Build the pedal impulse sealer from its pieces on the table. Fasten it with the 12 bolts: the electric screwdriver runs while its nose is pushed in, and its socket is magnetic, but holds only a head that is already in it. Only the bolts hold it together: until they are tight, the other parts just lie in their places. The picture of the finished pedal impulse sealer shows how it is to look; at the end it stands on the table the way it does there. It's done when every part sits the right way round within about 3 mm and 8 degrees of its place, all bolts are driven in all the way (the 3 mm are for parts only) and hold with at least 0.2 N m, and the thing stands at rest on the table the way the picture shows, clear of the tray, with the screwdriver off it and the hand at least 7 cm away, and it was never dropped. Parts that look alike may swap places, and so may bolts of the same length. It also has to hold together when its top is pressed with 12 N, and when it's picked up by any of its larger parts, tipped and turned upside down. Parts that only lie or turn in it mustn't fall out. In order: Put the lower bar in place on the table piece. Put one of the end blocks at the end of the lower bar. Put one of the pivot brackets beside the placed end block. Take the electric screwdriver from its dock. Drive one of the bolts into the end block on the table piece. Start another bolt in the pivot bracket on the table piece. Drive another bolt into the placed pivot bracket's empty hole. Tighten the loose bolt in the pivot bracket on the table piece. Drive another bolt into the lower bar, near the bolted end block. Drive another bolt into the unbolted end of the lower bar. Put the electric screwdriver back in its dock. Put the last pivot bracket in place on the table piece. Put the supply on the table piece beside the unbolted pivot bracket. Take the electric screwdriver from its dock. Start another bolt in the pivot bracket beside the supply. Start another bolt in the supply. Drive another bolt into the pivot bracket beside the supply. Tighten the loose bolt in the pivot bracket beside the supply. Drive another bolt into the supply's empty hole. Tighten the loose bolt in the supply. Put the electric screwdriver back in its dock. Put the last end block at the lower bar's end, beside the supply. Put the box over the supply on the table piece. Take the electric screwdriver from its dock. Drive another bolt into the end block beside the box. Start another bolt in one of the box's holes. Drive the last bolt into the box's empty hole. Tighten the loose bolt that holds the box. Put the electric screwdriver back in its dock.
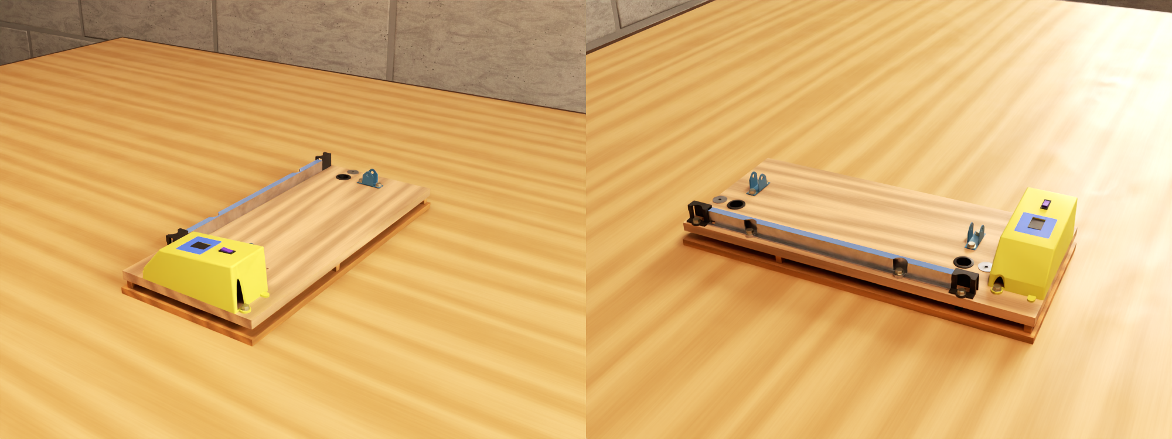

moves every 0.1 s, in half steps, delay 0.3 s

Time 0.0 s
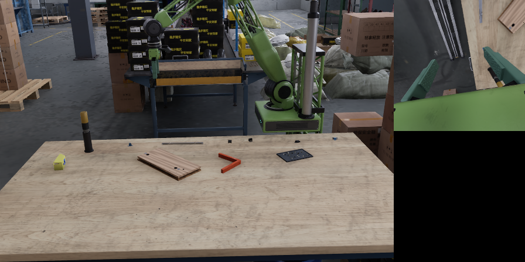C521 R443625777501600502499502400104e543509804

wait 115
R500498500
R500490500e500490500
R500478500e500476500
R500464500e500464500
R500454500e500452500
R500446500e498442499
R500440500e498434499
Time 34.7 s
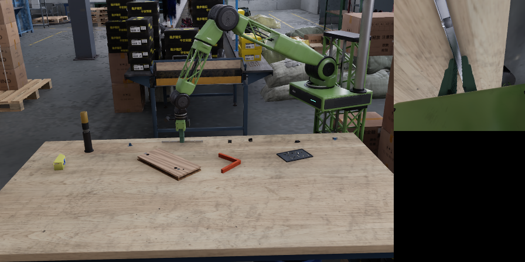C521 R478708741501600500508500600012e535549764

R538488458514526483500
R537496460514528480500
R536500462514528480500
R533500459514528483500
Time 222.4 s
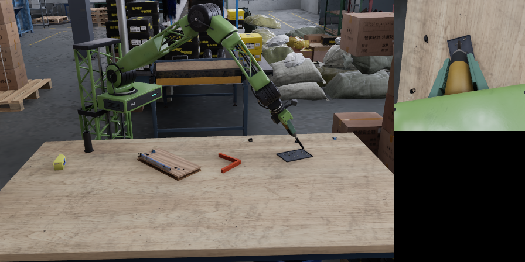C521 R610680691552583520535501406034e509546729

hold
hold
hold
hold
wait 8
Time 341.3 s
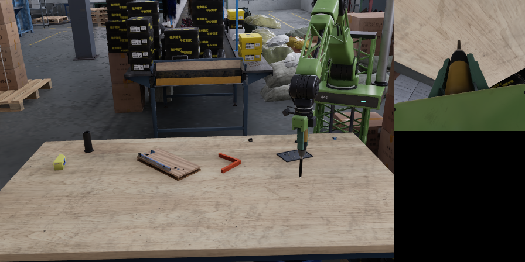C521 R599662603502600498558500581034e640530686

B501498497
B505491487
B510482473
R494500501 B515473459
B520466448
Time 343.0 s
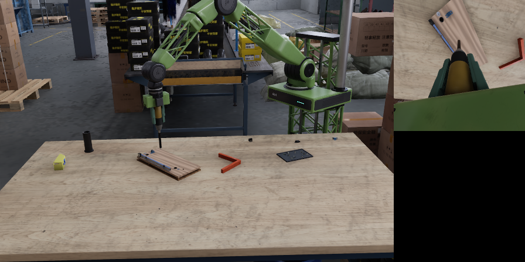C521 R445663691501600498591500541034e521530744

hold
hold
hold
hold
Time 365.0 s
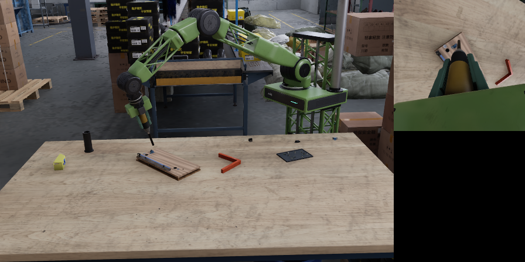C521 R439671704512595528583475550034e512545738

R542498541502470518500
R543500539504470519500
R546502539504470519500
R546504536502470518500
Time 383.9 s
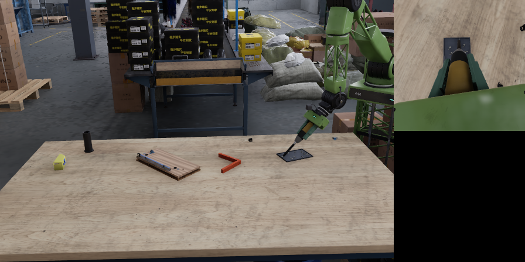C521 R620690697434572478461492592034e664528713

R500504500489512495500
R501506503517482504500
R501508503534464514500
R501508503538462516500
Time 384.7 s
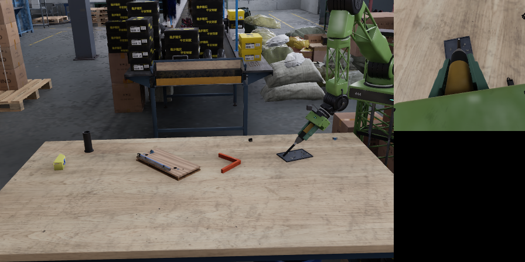C521 R621692697430567477462491592034e664532709

R504512498473522501500
R503512502503496509500
R503512502528478516500
R502512504531476519500
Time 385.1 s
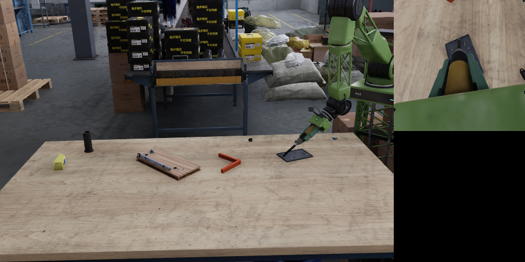C521 R622693697424561476478512597034e663539704

R502512501517486514500
R503514499490504508500
R503512499479512503500
R499508497
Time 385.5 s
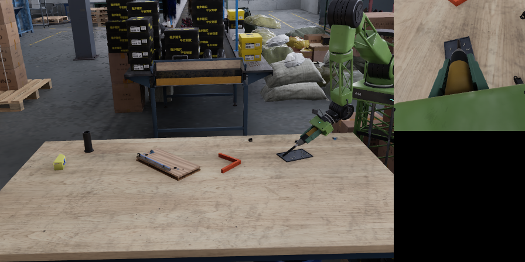C521 R623696698419553474465493594034e661546700

hold
R497500498
hold
hold
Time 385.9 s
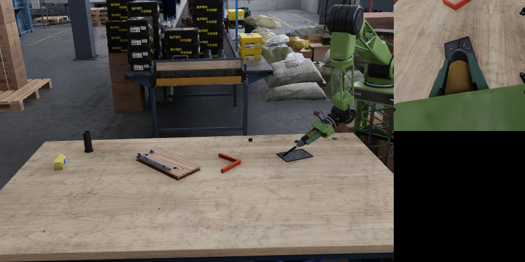C521 R624697698417550474470500595034e661551697

R501500498498500499500
R503498499
R503494499499500497500
R503486502501500491500
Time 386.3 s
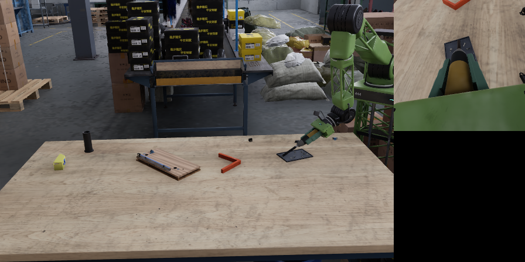C521 R624696698417550474470500595034e661550697

R499474502504500483500
R491462499506500477500
R486454500508500474500
R483452508509500470500
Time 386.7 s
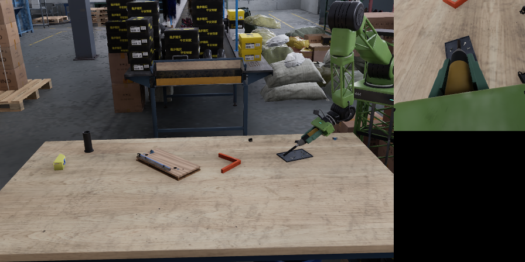C521 R624694698421556475470501595034e663543701

R482456512508500467500
R482464512509500470500
R486474510507500476500
R490482508505500482500
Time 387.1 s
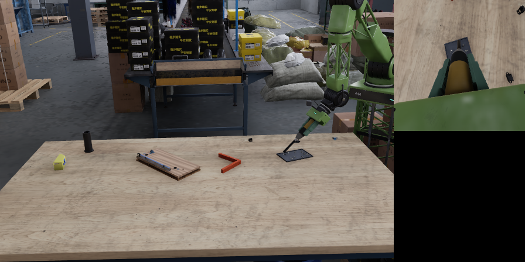C521 R620683700438576480471501596034e667521717

R492486504502500489500
R497494501501500496500
hold
R500498500
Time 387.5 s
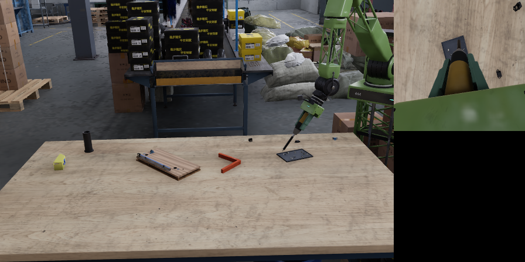C521 R618680701447583483471501596034e668513727

hold
hold
hold
hold
hold
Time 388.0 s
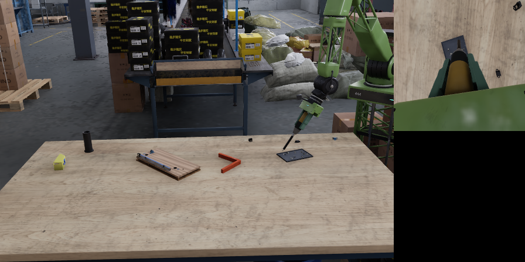C521 R618680701447583483471501596034e668513727

hold
hold
hold
hold
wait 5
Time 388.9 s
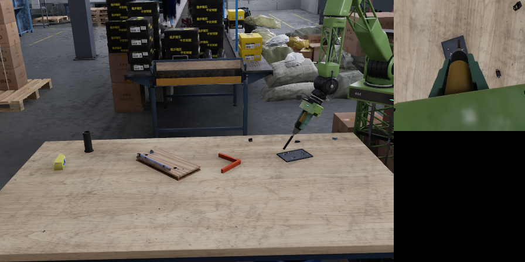C521 R618680701447583483471501596034e668513727

hold
hold
hold
hold
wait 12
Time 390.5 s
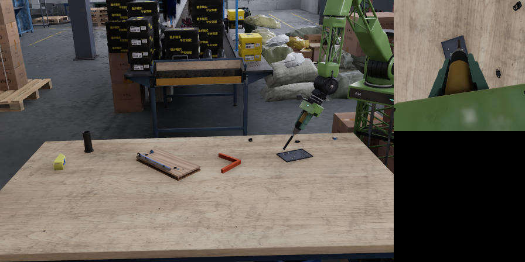C521 R618680701447583483471501596034e668513727

hold
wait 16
R498488496
R493476488499504497500
R490472476500510493500
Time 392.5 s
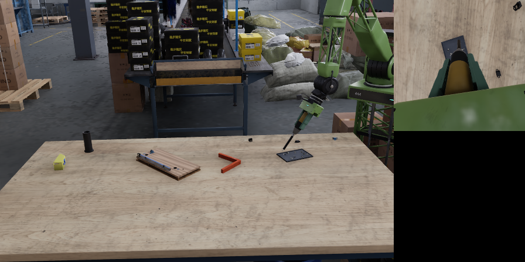C521 R618680701447583483471501596034e668513727

R483478464498514489500
R483484462499516487500
R486486467498516489500
R490488472497514491500
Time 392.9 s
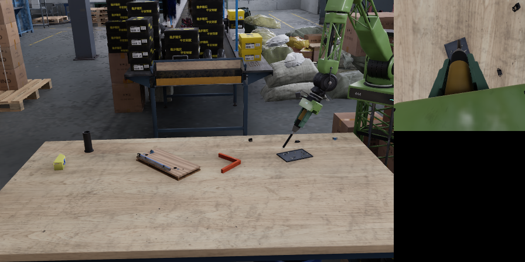C521 R615675695451586487479503598034e671510728

R491490477498512492500
R492492480498510492500
R493492478498510492500
R492492480498510492500
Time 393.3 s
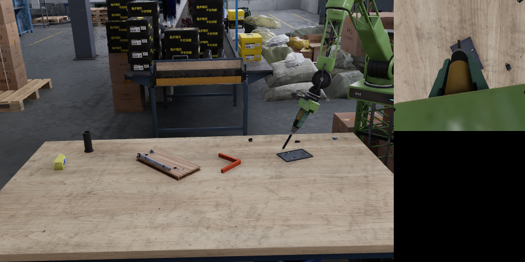C521 R613673690456589490488505599034e673509727

R494494481498510492500
R491494482498510492500
R491494482498510492500
R492492483500510493500
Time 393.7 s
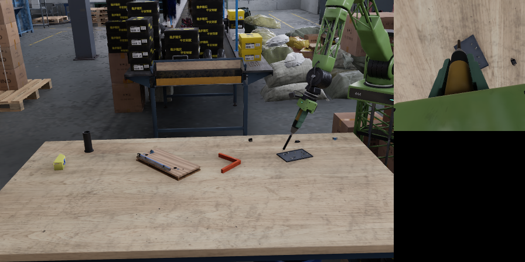C521 R612672685462592493496506600034e673510726

R490492479500512493500
R490492476498514492500
R489492473498514489500
R488488468497516486500
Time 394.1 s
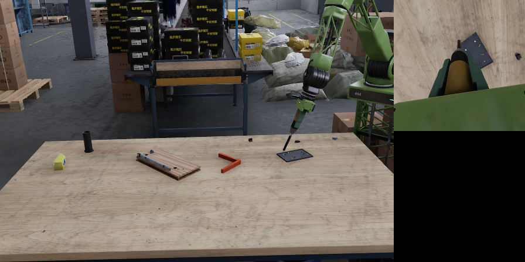C521 R610671681467594496505506600034e672511725

R484486460497520483500
R483484454496524481500
R482484449496526481500
R480484448496526481500
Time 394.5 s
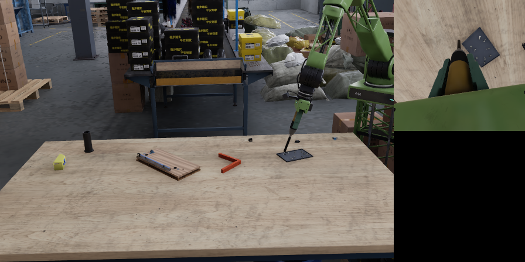C521 R607669674477597498519507598034e670514723

R479482449496526481500
R480484455496524481500
R482486456497520483500
R484488460498516489500
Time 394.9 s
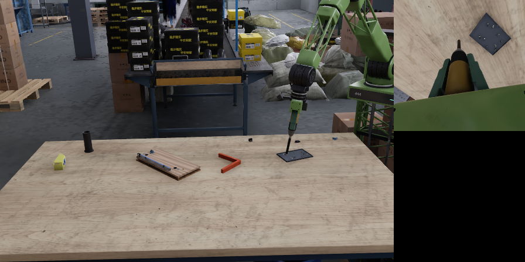C521 R603665662492600499539504592034e666520720

R488490465498512492500
R491492474499508494500
R495494489
hold
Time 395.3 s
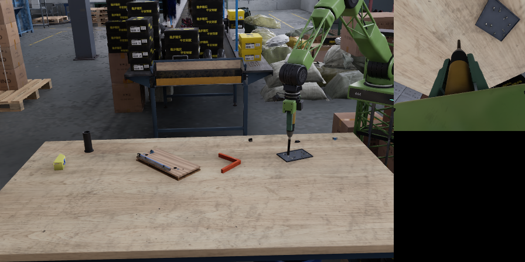C521 R599663653502600498551501586034e662526717

R500498500
hold
hold
B501498499
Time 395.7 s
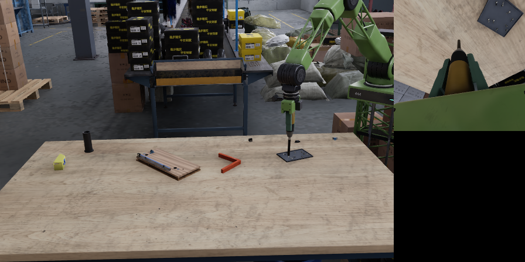C521 R599662652502600498552500585034e661527716

B505494497
R499498502 B511489495
B518482492
B524476488
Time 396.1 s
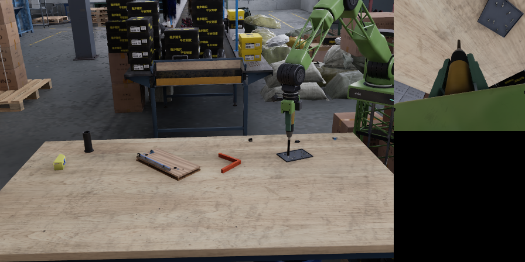C521 R597662653502600498553501585034e660527717

B529471485
B535466483
B540462482
B544460480
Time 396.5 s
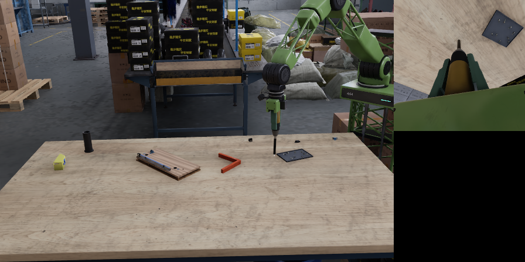C521 R573662660502600498556500583034e642527721

B547458478
B549456477
B552457477
B553458476
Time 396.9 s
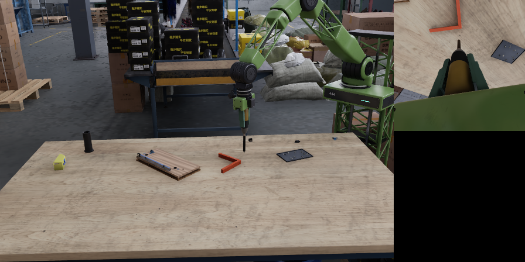C521 R541662671502600498560500580034e610527729

B553458477
B552461477
B550464479
B547467480
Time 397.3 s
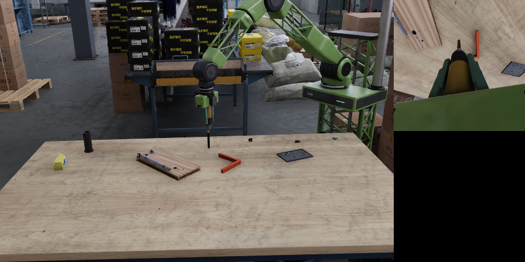C521 R500662686502600498566500575034e573527738

B543471482
B538476484
B533480487
B526484490
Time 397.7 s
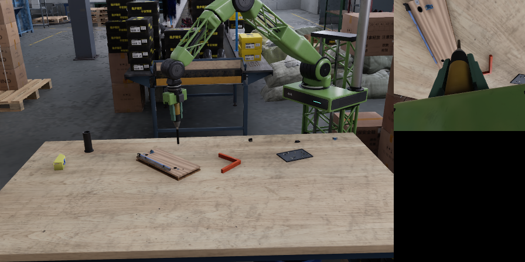C521 R463663700502600497571500570034e543527747

B519488492
B511493495
hold
hold
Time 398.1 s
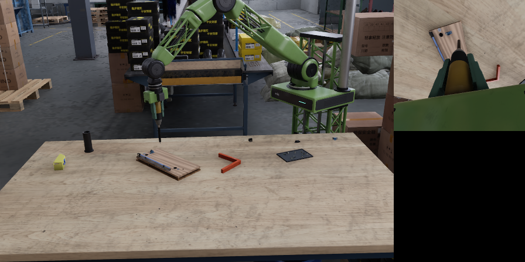C521 R447663706502600497573500568034e526527751

hold
hold
hold
hold
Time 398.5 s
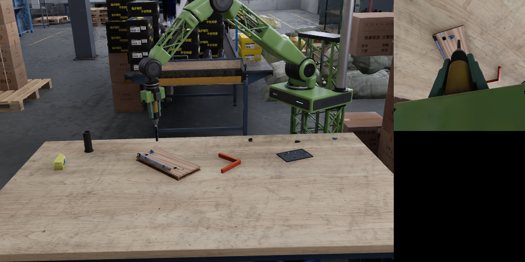C521 R447662706502600497573500568034e525527751

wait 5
R500500500
R500510500
R502522501
R502526501
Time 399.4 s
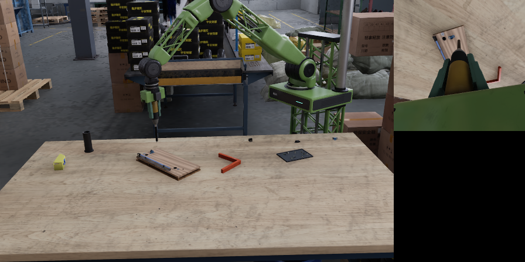C521 R447663706502600497573500568034e525527751

R499522502
R499512502
hold
hold
